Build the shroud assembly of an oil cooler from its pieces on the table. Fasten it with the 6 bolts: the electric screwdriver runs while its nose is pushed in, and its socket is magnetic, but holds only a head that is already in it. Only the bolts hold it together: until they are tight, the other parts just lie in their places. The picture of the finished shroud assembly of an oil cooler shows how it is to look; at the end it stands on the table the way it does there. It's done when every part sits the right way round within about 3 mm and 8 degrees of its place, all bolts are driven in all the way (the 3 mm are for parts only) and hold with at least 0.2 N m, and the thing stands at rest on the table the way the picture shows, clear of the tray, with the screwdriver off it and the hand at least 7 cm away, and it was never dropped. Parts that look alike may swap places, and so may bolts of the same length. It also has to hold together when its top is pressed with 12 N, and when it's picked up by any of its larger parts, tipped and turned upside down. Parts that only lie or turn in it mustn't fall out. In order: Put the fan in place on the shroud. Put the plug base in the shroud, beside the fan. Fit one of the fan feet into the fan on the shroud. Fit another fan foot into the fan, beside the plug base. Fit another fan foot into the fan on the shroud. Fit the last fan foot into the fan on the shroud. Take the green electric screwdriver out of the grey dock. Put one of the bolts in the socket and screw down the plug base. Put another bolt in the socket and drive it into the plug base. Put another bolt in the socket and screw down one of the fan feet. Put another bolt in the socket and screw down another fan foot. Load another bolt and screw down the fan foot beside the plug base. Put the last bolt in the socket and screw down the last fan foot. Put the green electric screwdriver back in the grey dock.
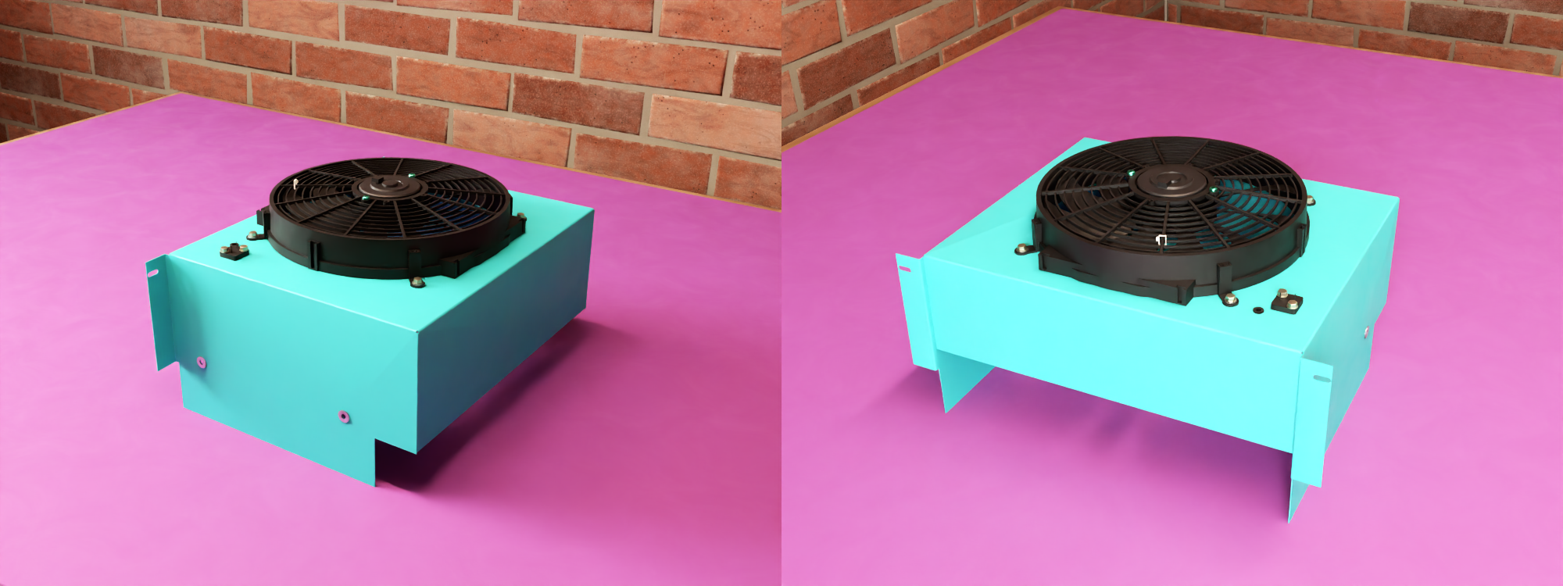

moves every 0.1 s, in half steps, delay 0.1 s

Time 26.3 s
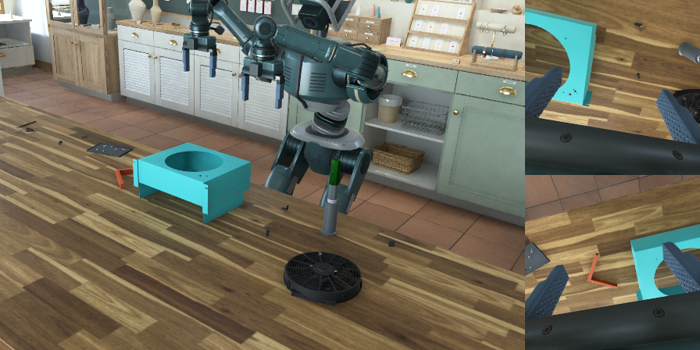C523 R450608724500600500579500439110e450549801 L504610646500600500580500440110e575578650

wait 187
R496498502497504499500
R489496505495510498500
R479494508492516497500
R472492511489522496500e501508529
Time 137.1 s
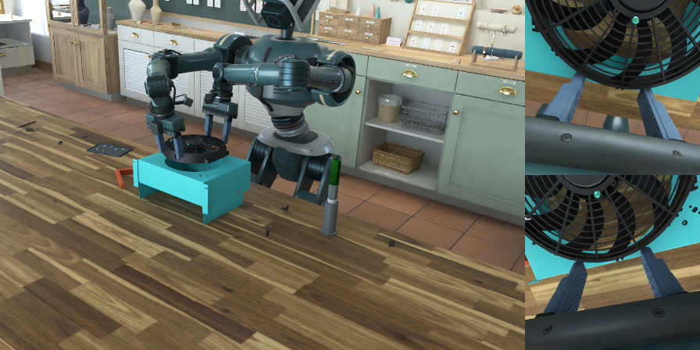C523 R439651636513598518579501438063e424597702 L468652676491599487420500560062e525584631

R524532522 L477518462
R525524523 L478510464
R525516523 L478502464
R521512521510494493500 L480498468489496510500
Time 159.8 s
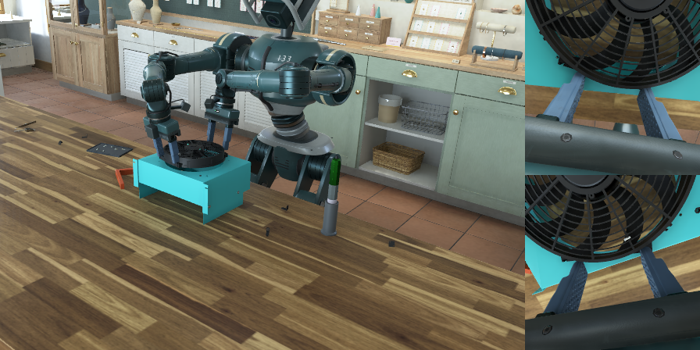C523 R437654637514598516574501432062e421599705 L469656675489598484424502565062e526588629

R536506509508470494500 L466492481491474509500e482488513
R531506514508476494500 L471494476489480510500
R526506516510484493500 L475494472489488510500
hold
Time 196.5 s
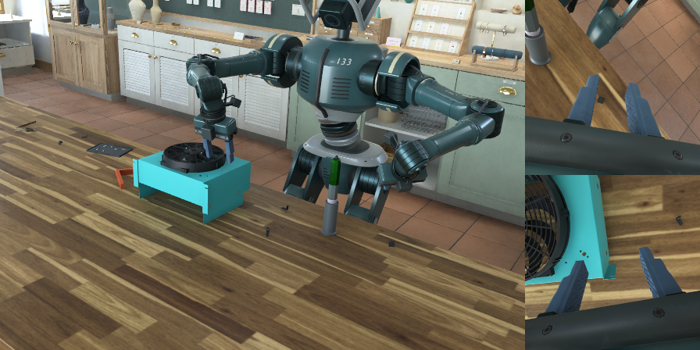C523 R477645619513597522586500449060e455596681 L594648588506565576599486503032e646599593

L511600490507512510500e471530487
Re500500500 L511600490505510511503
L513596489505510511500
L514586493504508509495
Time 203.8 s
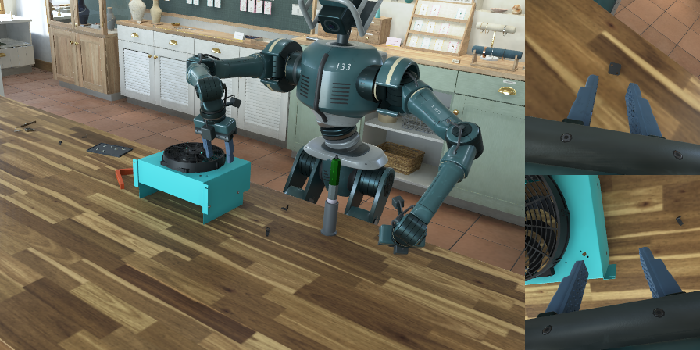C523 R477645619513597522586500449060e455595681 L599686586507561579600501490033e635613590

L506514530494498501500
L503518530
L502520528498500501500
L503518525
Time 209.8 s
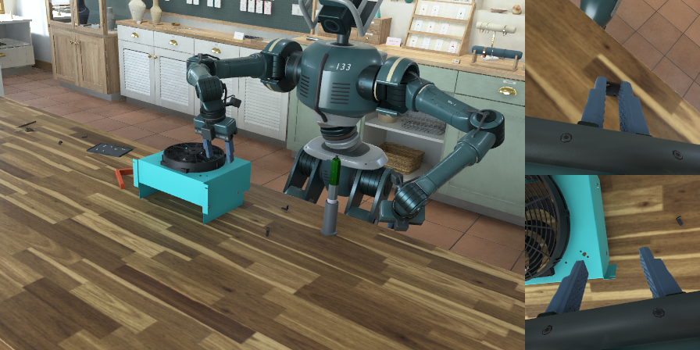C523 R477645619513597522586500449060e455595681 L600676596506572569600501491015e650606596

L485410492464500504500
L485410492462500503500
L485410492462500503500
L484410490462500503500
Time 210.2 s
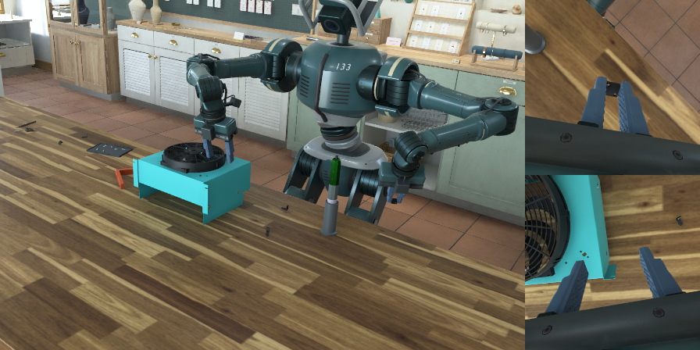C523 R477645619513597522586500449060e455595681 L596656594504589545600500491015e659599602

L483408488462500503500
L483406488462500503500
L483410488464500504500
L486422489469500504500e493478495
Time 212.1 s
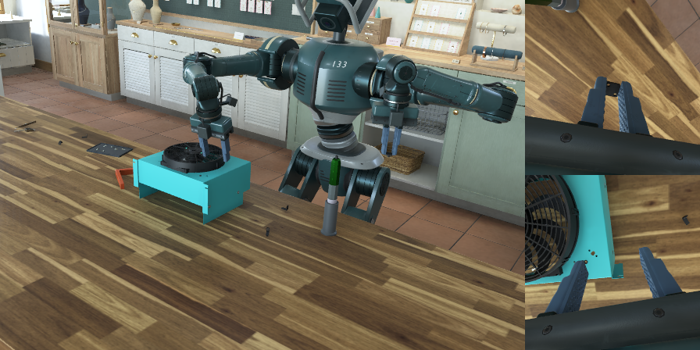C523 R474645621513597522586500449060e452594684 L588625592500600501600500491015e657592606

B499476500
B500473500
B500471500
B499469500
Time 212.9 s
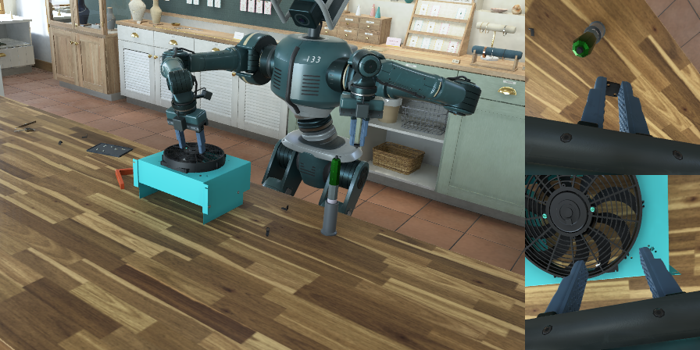C523 R454644636513597522586500449060e432594699 L568625607500600501600500491015e638592621

B499462500
B499462500
B500462499
B500462499
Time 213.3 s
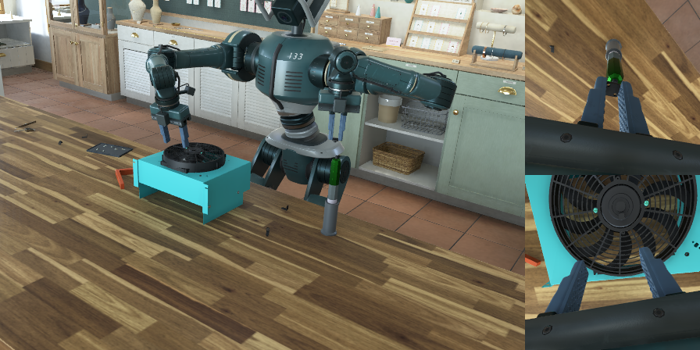C523 R440644646513597522586500449060e418594709 L554625618500600501600500491015e624592631

B499463500
B499464500
B499466500
B500467500
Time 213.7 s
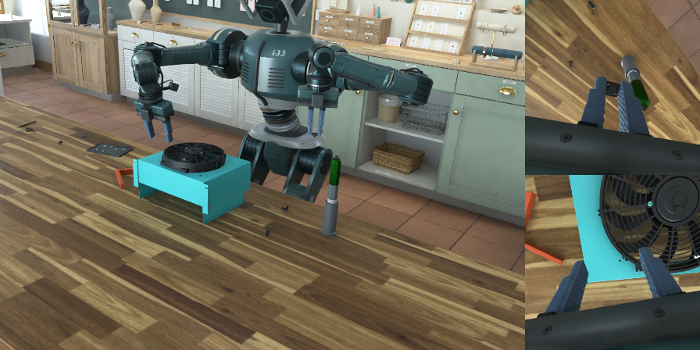C523 R427644656513597522586500449060e405594719 L541625627500600501600500491015e611592641

B500469500
B500471500
B499474500
B499477500
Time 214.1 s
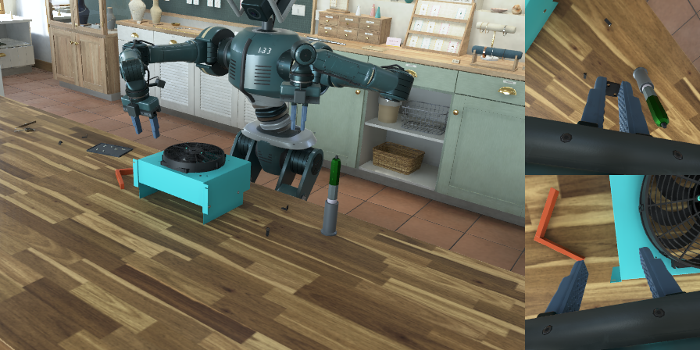C523 R416645665513597522586500449060e394594727 L530625636500600501600500491015e600592649

B500480500
B500482500
B500486500
B500490500
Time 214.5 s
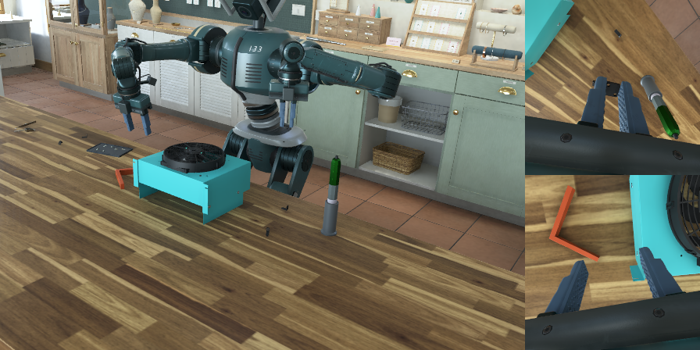C523 R408645670513597522586500449060e387594733 L522625641500600501600500491015e592592655

B500493500
hold
hold
hold
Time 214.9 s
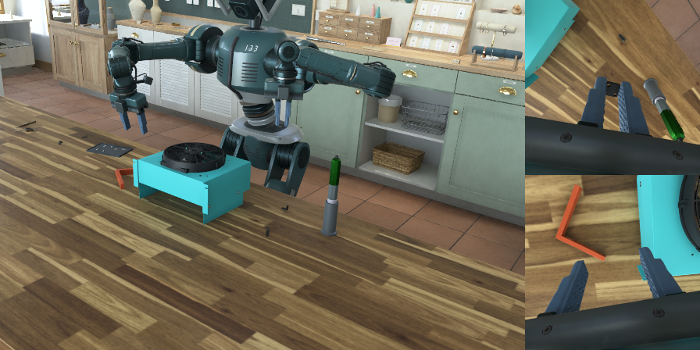C523 R406645672513597522586500449060e384594734 L520625643500600501600500491015e590592657

hold
hold
hold
hold
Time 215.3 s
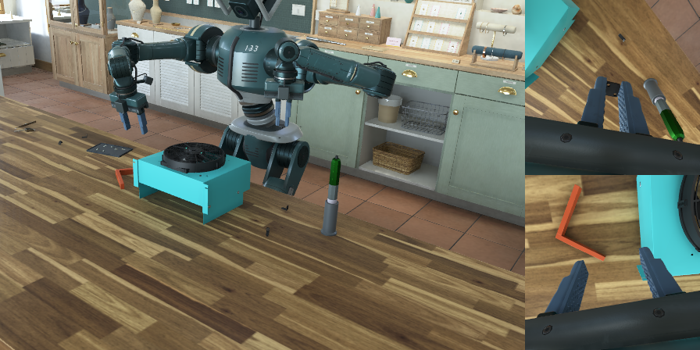C523 R406645672513597522586500449060e384594734 L520625643500600501600500491015e590592657

hold
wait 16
R498500501500502500503
R489504510502516504500 L493504499500502500500
R479508521503534510493 L485506496500504500500
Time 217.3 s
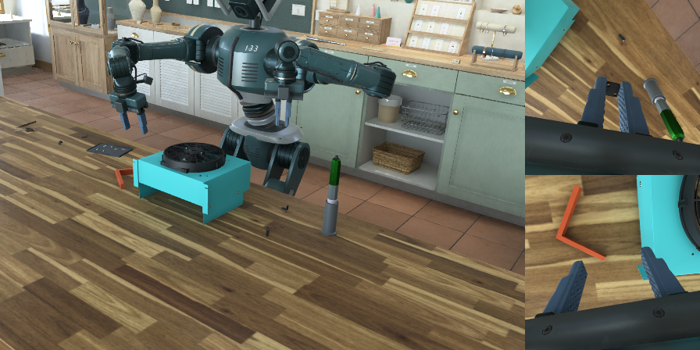C523 R405645672513597522585501447063e384594734 L520625643500600501600500491015e590592657

R466512535504556513500 L478508495500506500500
R457514543506572517497 L472512493500506500500
R452516548507580519500 L467516492500508500500
R449518547507582519500 L462518490500512500500
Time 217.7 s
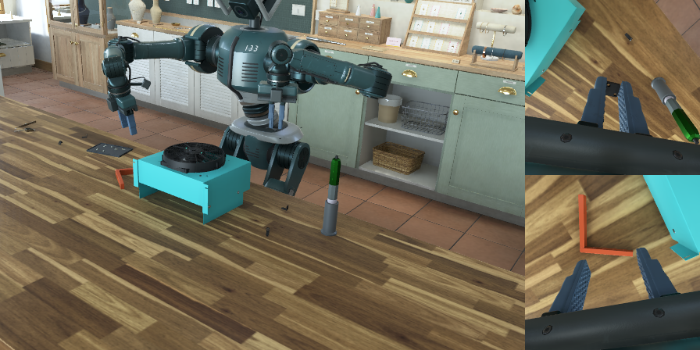C523 R397647680512597520552511415055e378595743 L514627642500600501599500486015e586592654

R449518547507584519500 L459520489500512500500
R449516547506584517496 L455520486500512500500
R449516547506584517500 L456520483498512501500
R448518548506584517500 L457522485498512501500
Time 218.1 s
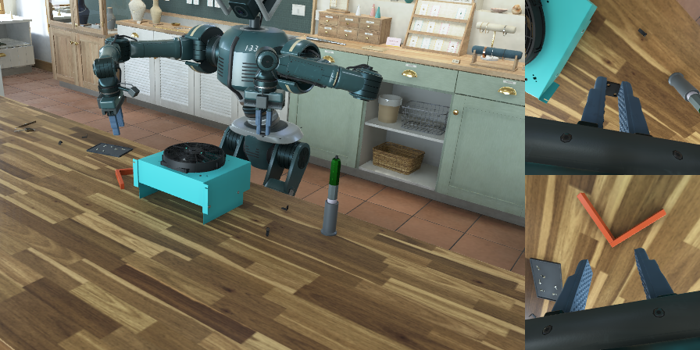C523 R387651689511598518497518402051e372595755 L506631639501600501598500478015e578592648

R450516549505584515500e485496556 L457522485500512500500
R451514551505584515495 L457522485500514500500
R449516550505584515500 L457522485498514501500
R449518550505584515500 L455520486499512503500
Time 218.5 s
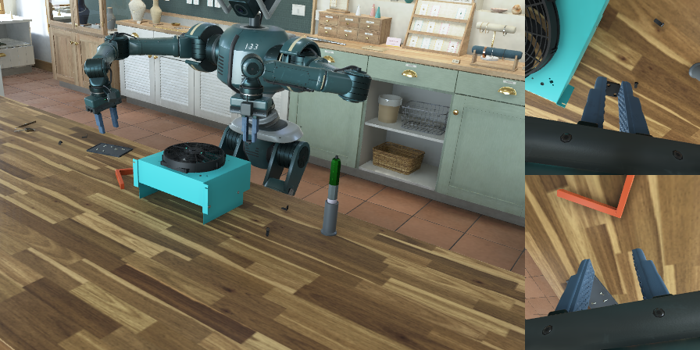C523 R373655702509598515431517430046e369595768 L496636635501600501594500467015e570592644

R452516548503584516500 L454518487501512502500
R452516548503584514496 L454520487500512500500
R452516548503584512500 L454520487500512500500
R450516549503586512500 L455520486500512500500
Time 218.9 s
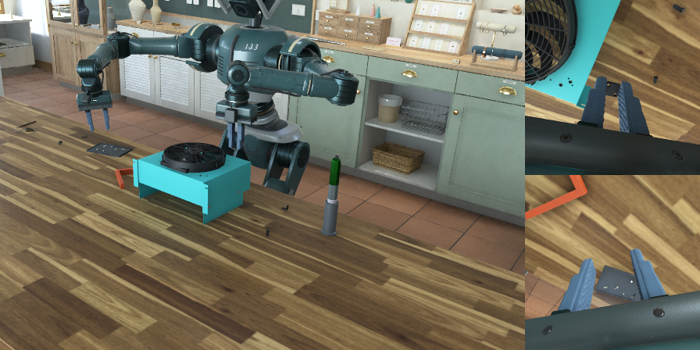C523 R362658714507599512401509487042e368596780 L486641632500600501591500459015e560594640

R449514550503586512500 L457520485498512501500
R449514550502584513496 L456518483498512501500
R450514549502584513500 L455520484500514500500
R449514550503586512500 L455524486500512500500
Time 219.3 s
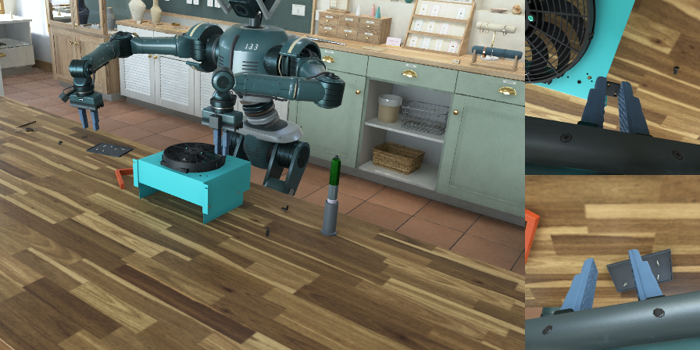C523 R352662725506599510413500550038e368597790 L476645629500600501587500450015e551596638

R450516549503586510500 L461524488498510501500
R450518549500586509495 L464522491498510501500
R450516549500584509500e505496529 L474522493500508500500
R449516550502584508500 L484524494500506500500
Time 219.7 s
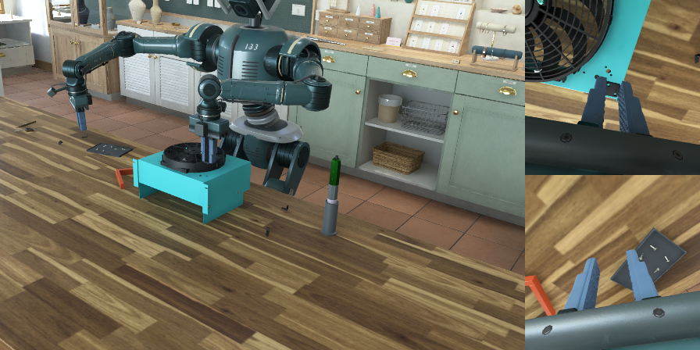C523 R341665736504600507462495592033e369598798 L467650627501600501582500443015e542598637

R449516547500586509500 L492522497
R450516549500586509496 L497518499
R450514549499584507500
R449514550500586504500 L502502499
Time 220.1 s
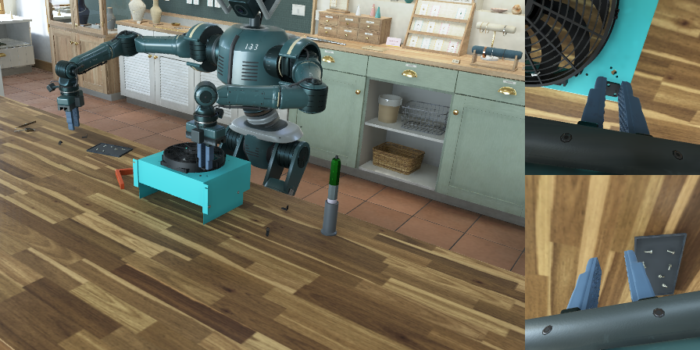C523 R332668745503600505518494598029e371598803 L466654626500600501581500442015e539600637

R450514549500586504500
R451516551498584505496
R449516551498584505500
R449518551498586505500
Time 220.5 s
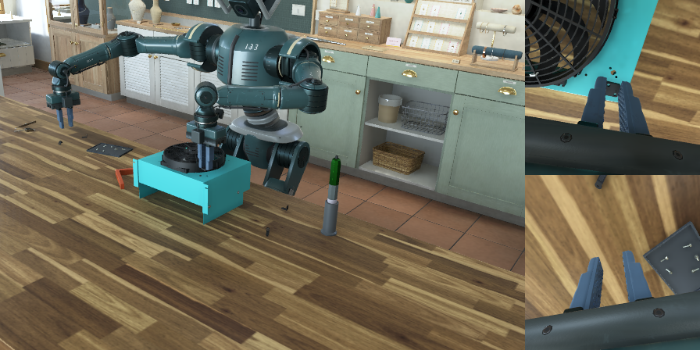C523 R320672757502600502580497560025e371599805 L466655626500600501581500442015e539600637

R449522547498584505500
R455528544499578503500
R470536530498554501500
R486540516498526501503
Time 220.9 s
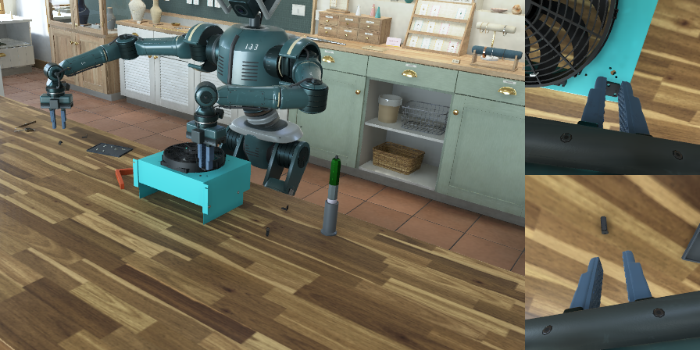C523 R309678766500600500600500504025e371601803 L466655626500600501581500442015e539600637

R495526507
R498510501501500502495
hold
hold
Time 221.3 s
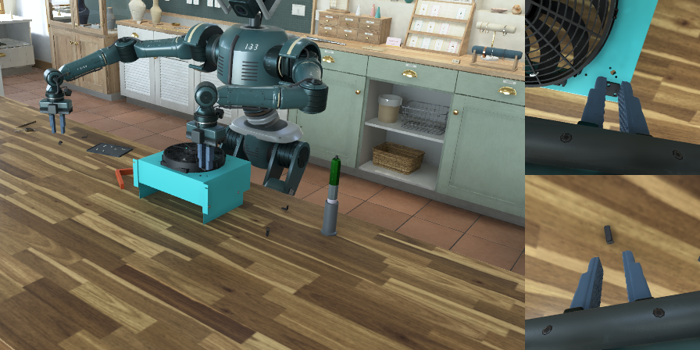C523 R308682768500600500600500498023e371604801 L466655626500600501581500442015e539600637

hold
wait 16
L501504502
L503508505
L504512507
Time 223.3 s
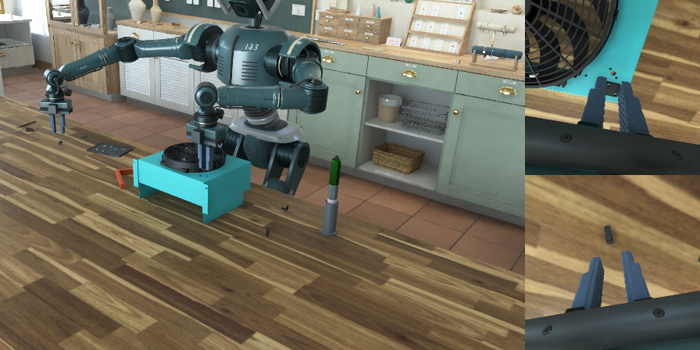C523 R308682768500600500600500498023e371604801 L466655626500600501581500442015e539600637

L504512507
L503512505
L500514504
L500510504
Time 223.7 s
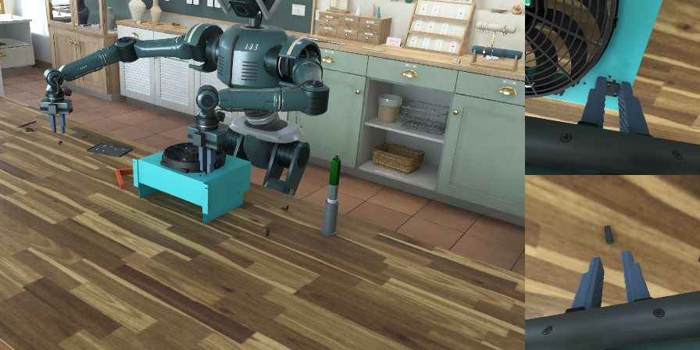C523 R308682768500600500600500498023e371604801 L467658627500600501581500442015e540601637

L501504502
hold
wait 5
L500504500
L500506500
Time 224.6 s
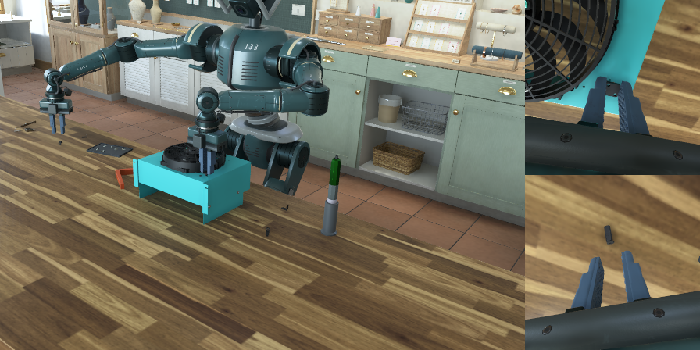C523 R308682768500600500600500498023e371604801 L467659628500600501581500442015e541602637

L500508500
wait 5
L499506498
L498506501
L499506503
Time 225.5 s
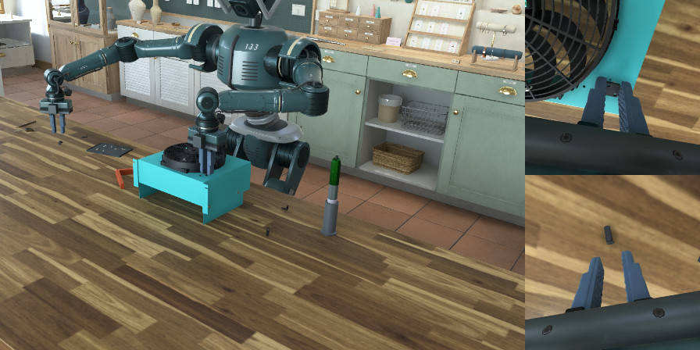C523 R308682768500600500600500498023e371604801 L467659628500600501581500442015e540602637

hold
L504508503
hold
L504506500500500500500
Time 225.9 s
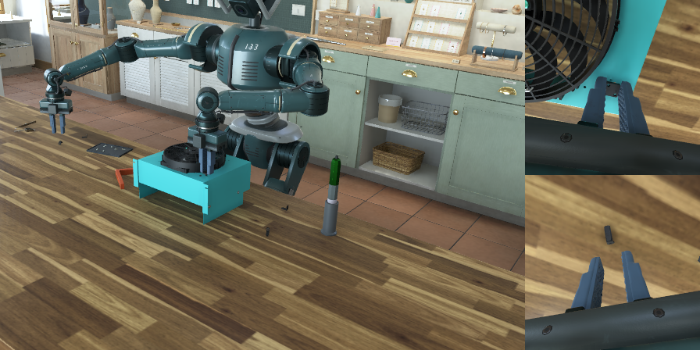C523 R308682768500600500600500498023e371604801 L467659628500600500581500442015e541602637

L506506499
L505508497
L501506497
L497502499
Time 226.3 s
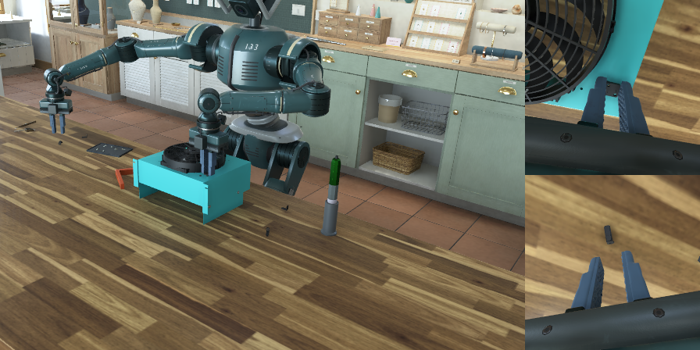C523 R308682768500600500600500498023e371604801 L467660628500600501581500442015e541602638

L497504499
L498506501
R500500500
L500508500
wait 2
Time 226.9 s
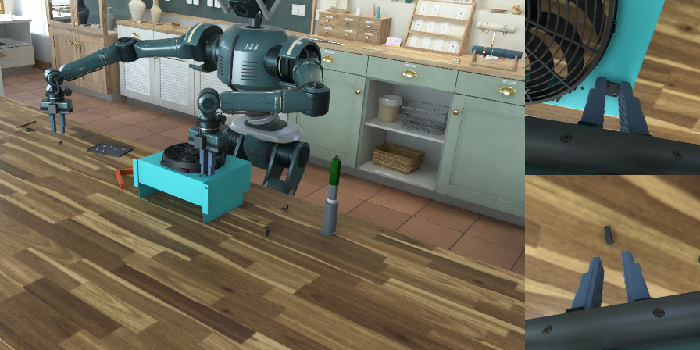C523 R308682768500600500600500498023e371604801 L467660628500600500581500442015e541602638

hold
L501506502
L500506500
L502506499
L500506500
hold
L498506501
hold
L501506502
L502506504
L504506503
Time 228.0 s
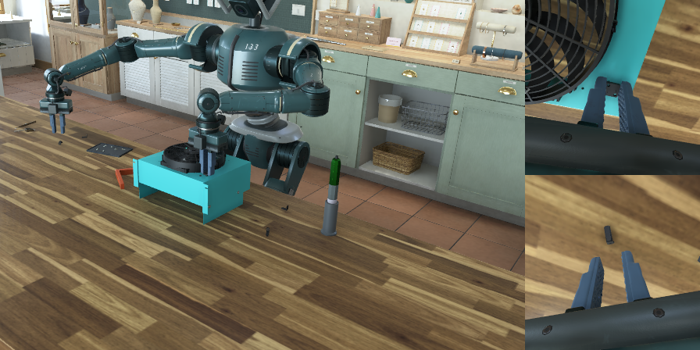C523 R308682768500600500600500498023e371604801 L467660628500600500581500442015e541602638

L505508502
L504506500
L503502501501500497500
L500504500
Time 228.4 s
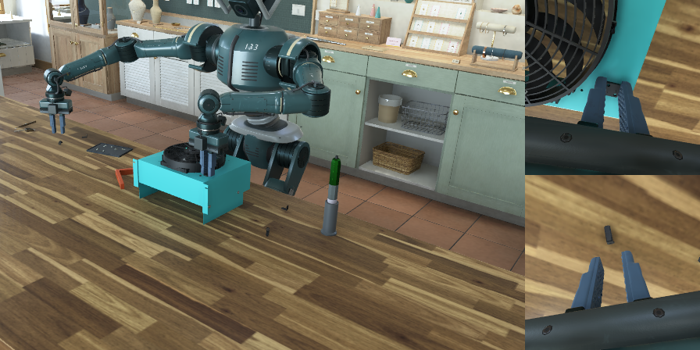C523 R308682768500600500600500498023e371604801 L467661628499600500581501442015e542603638

L500506500
L501506502
L501508502
hold
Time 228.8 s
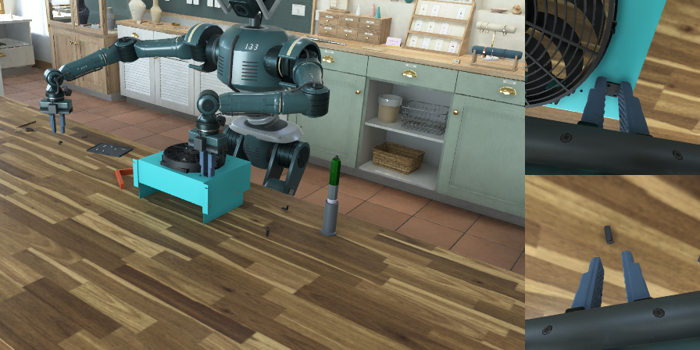C523 R308682768500600500600500498023e371604801 L467661628500600500581500442015e541603638

L501510502
hold
L501508502
hold
hold
L500500500500500500500
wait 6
L500500500500500500514
